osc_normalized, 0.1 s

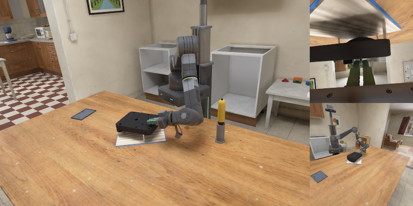R 502 339 102, 41 -85 -32, 90 43 0, 6. Base. Camera 958 1207 630, -45 -80 -40, -85 52 -8

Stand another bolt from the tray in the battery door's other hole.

[0.000, -0.002, -0.014, 0.000, 0.000, 0.000, 0.93, 0.000, 0.000, 0.000]
